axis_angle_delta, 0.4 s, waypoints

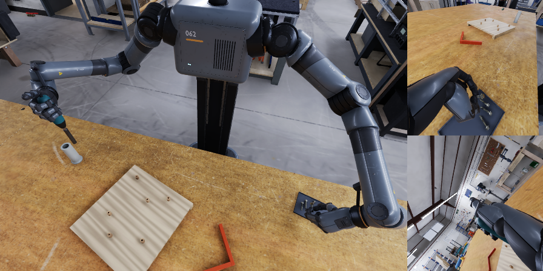R 430 -397 1131, -1 98 19, 100 0 6, 0, tips 68 94 79, 25 53 89, 6 49 85, -13 46 81. L 421 465 814, -56 -26 -78, -69 67 27, 0, tips 17 -39 107, 24 -52 109, 6 -44 70, -13 -41 62. Base. Camera 780 136 1542, -63 -15 -76, -25 97 2

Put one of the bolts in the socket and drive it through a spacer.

right position: 0.8 7.9 2.3; rotation: 0.07 -0.06 1.00 6.3; thumb: -0.2 0.1 0.0; index: 0.0 -0.1 -0.4; middle: 0.0 -0.1 -0.4; ring: 0.0 -0.1 -0.4
left position: 0.3 -2.9 0.7; rotation: -0.29 0.43 0.85 16.8; thumb: 0.1 -0.3 -0.1; index: 0.0 0.5 -0.3; middle: 0.0 0.0 0.0; ring: 0.0 0.0 0.0
base: 0.0 0.0 0.0
